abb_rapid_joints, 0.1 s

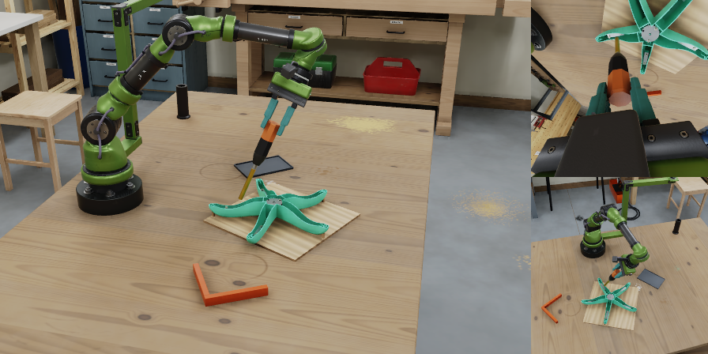R joints -14 37 -1 62 -67 134 -133, 431 37 234, -34 -39 -86, 93 1 -37, 31. Camera 789 -1380 809, -23 87 -44, 97 25 -1
MoveAbsJ [-14.0,37.3,-0.9,62.4,-67.4,134.1,-132.5], vmax, fine, tool0;
g_MoveTo 31.3;

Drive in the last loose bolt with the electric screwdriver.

MoveAbsJ [-9.0,28.7,1.7,72.7,-58.2,124.4,-126.0], vmax, fine, tool0;
g_MoveTo 21.2;
